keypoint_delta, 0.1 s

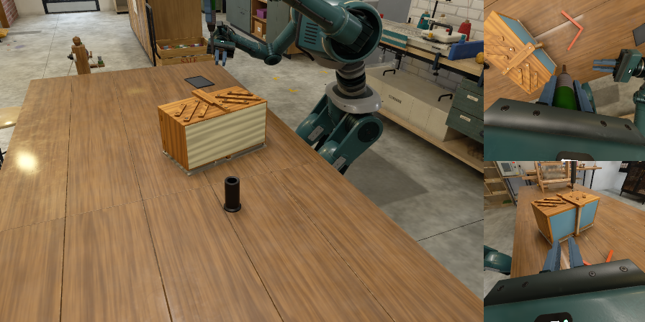R -83 410 1383, 2 31 -95, -98 -19 -8, 16. L -103 223 1258, 0 100 0, 24 0 97, 31. Base. Camera 1373, 0 53 85, 100 0 0

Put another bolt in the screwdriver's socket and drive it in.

R497496474494548523507540515 L489506461494500471508500529 B500500500
